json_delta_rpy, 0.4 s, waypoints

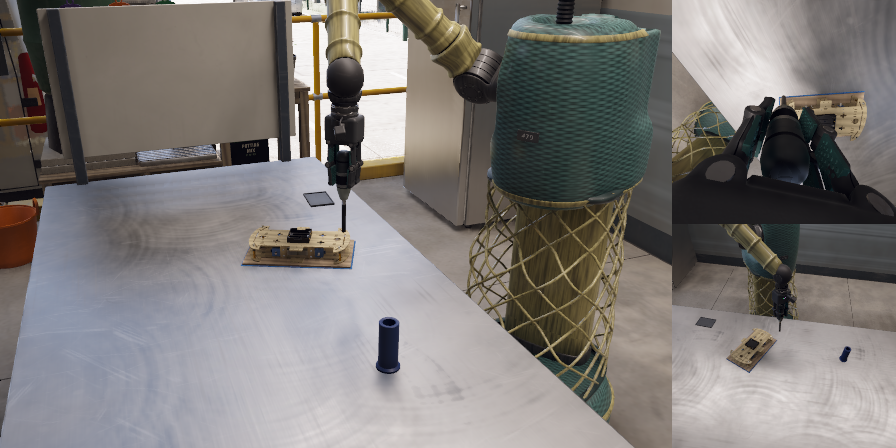R 692 -228 256, 1 -1 -100, 25 -97 1, 35. Base. Camera 1798 689 750, -70 -60 -39, -65 76 -1

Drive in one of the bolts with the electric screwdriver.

{"arm": {"position": {"x": -30.7, "y": -38.7, "z": -22.3}, "rotation": {"roll": -0.3, "pitch": 0.3, "yaw": 0.0}, "grip": 0.22}}
